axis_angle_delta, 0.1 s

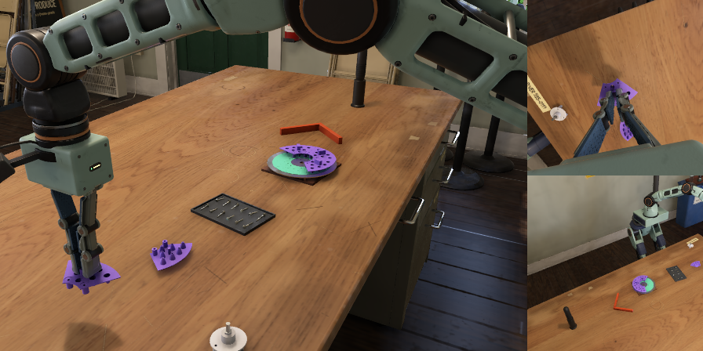R 669 153 106, 0 -1 -100, 100 -3 0, 7. Base. Camera 188 562 509, 41 -81 -42, -89 -45 1

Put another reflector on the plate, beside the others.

position: 0.0 0.0 0.0; gripper: 0.4
base: 0.0 -0.2 0.0
